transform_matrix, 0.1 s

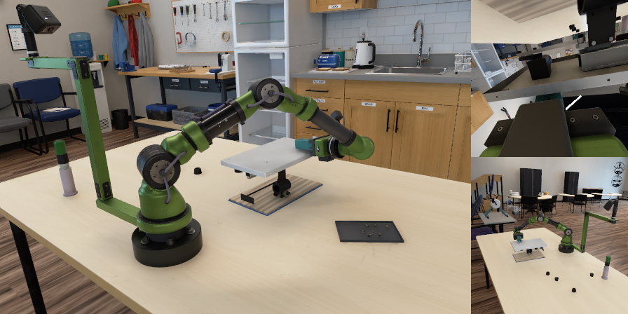R 487 -87 914, 17 98 -13, -98 17 4, 6. Camera -481 -666 1258, 71 63 -32, 65 -76 -6
matrix: -0.061 -0.984 0.168 0.487 -0.125 0.175 0.977 -0.087 -0.990 0.038 -0.134 0.914; gripper: 0.006

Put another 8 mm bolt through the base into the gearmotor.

matrix: -0.061 -0.984 0.168 0.487 -0.125 0.174 0.977 -0.087 -0.990 0.038 -0.134 0.913
